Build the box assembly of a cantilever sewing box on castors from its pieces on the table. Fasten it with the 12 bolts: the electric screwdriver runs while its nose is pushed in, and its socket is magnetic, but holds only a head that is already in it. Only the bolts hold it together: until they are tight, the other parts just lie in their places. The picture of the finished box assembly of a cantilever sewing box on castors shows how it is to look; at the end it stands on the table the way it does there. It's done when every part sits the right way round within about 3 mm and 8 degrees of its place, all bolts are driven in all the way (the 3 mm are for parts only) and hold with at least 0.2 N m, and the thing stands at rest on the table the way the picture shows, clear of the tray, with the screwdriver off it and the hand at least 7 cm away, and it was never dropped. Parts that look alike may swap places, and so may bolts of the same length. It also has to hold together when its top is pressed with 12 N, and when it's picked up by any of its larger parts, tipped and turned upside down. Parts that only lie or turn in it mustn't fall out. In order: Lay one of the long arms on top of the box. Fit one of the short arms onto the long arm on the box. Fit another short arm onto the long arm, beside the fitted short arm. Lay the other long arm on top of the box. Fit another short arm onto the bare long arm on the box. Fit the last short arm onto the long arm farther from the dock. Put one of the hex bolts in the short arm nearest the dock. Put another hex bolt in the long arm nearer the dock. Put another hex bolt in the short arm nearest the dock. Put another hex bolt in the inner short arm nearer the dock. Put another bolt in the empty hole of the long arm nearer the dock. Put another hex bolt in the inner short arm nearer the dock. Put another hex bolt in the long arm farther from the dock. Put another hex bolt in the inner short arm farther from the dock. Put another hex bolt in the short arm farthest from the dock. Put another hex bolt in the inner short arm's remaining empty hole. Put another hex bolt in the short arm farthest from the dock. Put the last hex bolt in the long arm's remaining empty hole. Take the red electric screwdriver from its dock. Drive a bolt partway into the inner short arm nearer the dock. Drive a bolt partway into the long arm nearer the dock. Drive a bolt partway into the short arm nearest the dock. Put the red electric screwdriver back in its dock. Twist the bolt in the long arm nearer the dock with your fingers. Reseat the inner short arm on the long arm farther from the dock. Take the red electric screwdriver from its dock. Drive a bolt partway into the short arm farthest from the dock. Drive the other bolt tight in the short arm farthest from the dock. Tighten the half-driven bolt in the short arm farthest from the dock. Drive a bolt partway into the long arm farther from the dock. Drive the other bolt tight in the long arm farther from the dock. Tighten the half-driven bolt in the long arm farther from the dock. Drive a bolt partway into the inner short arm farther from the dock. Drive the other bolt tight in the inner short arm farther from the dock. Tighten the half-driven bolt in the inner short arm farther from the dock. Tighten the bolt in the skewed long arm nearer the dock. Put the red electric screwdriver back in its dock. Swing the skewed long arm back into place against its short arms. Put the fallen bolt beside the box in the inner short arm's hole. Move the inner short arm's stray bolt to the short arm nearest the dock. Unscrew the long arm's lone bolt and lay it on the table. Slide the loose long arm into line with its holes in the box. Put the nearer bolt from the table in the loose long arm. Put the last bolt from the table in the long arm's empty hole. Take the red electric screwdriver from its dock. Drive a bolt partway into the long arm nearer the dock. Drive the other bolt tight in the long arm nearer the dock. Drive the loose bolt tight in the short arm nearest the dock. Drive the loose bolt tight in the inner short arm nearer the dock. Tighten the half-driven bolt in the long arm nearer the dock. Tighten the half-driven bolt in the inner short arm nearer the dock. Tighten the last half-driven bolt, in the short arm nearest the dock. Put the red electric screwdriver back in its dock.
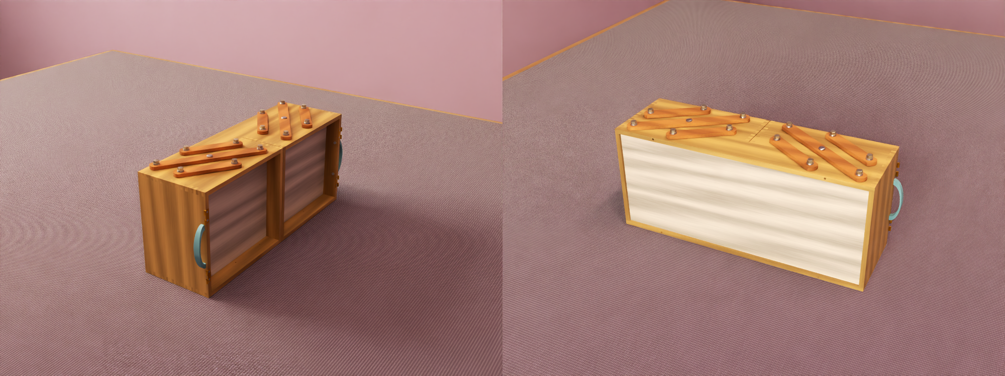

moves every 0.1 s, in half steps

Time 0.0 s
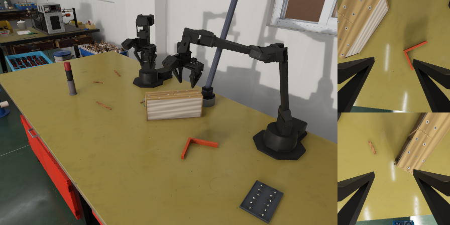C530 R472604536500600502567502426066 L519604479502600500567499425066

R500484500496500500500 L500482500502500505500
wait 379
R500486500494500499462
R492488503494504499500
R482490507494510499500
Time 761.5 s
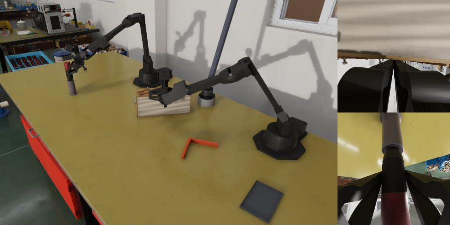C530 R351633585426566489519506402036 L497639530496540592400497497000

hold
hold
hold
hold
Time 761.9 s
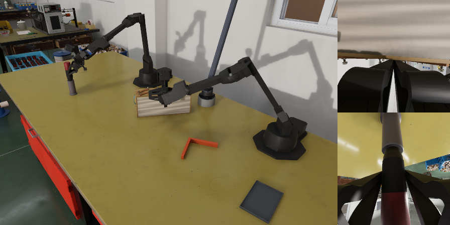C530 R351633585426566489519506402036 L497639530496540592400497497000

hold
hold
hold
hold
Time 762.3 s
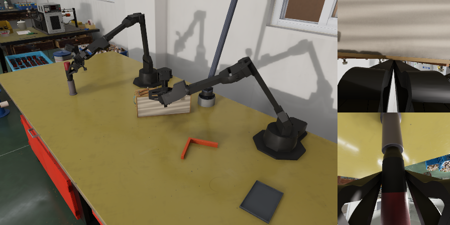C530 R351633585426566489519506402036 L497639530496540592400497497000

hold
hold
hold
hold
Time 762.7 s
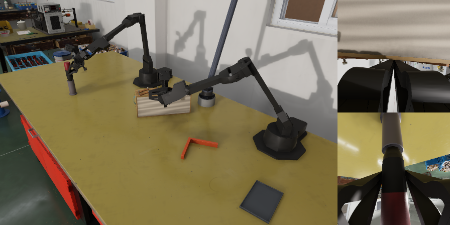C530 R351633585426566489519506402036 L497639530496540592400497497000

hold
hold
hold
hold
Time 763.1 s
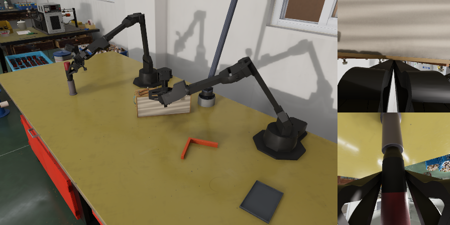C530 R351633585426566489519506402036 L497639530496540592400497497000

hold
hold
hold
hold
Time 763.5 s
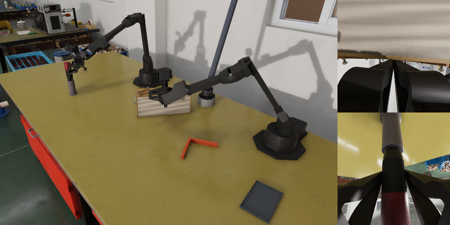C530 R351633585426566489519506402036 L497639530496540592400497497000

hold
hold
hold
hold
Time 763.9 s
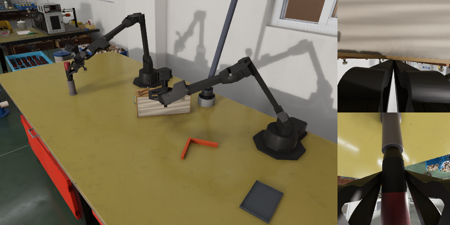C530 R351633585426566489519506402036 L497639530496540592400497497000

R487466499497500507500
R486450498493500510500
R486432498
R486416498492500512500
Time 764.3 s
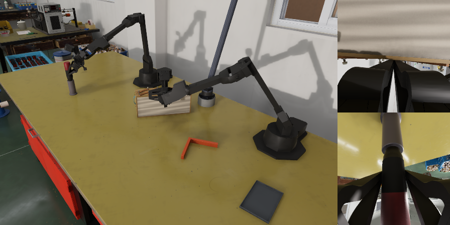C530 R351633585426567489520506402036 L497639530496540592400497497000

R487394501493502515500
R488374501
R492358503
R496346500
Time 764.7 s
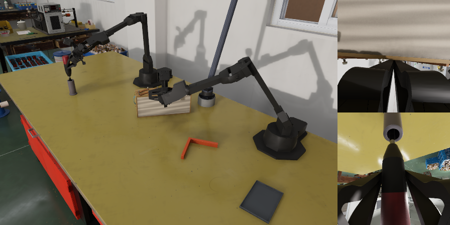C530 R350622585425566490519507402036 L497639530496540592400497497000

R501340498
R508338492491498511500
R524350485491492511500
R543366473493486510500
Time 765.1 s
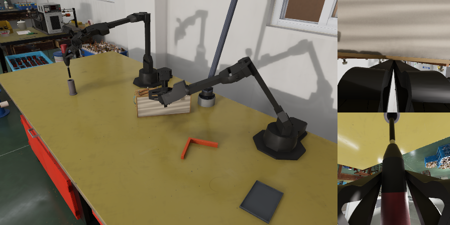C530 R351608586425566490519507402036 L497639530496540592400497497000

R565390461493478510500
R586412449494470508500
R605430442495464506500
R620452437497462503500
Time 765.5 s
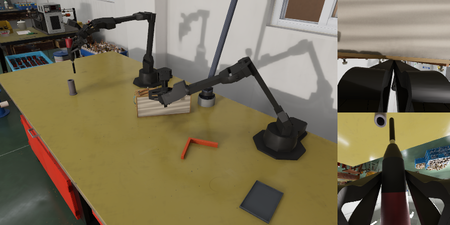C530 R364598578428566478535507406036 L497639530496540592400497497000

R625462435497460503500
R630464435496458505500
R627462436496458505500
R625462435496458505500
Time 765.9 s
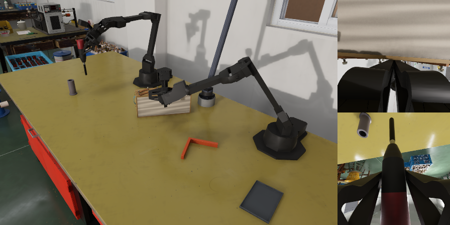C530 R381598569435567465552507415036 L497639530496540592400497497000

R625464435496458505500
R627466436494456504500
R626464438494456504500
R626460438494456504500
